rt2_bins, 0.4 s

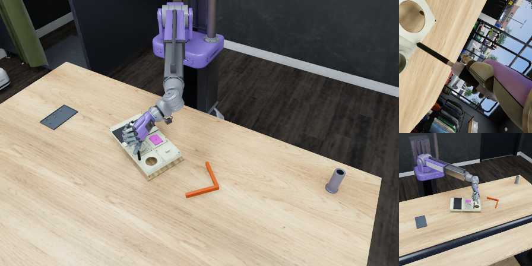R 844 257 183, 41 -86 -30, 88 46 -11, 0, tips 65 96 79, 21 45 88, 5 36 82, -11 35 79, -28 40 74. Base. Camera 1425 892 1021, -62 -33 -71, -48 88 1

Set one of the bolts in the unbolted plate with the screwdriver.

0 129 126 125 128 128 128 255 128 128 128 128 128 128 128 128 128 128 128 128 128 128 128 128 128 128
